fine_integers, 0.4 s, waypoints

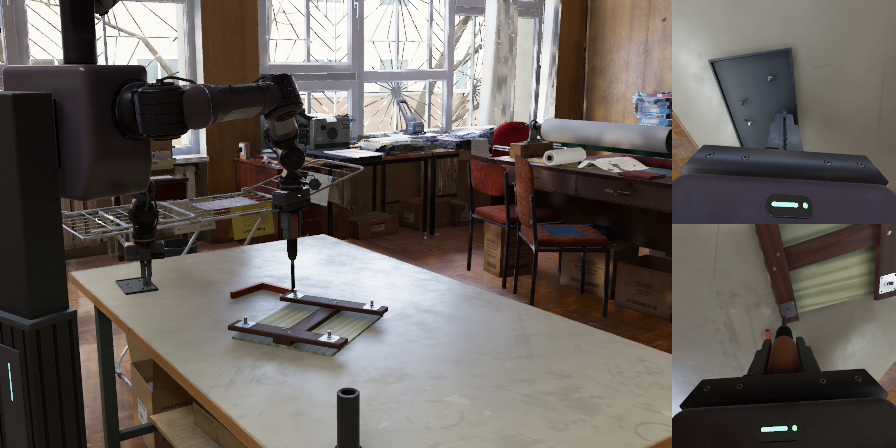R 601 -123 203, 0 0 -100, -100 0 0, 34. L 482 346 15, 0 0 -100, 77 -64 0, 2. Base. Camera -931 -1360 651, 80 57 -21, 58 -82 0
60078,-12256,20271,-22158,22252,-66,3415,48239,34599,1508,28409,13350,-55,214,0,0,0

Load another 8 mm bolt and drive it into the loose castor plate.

60115,-12220,19731,-22146,22236,-116,69,48244,34580,1482,28412,13346,-34,11,-6,-16,-2
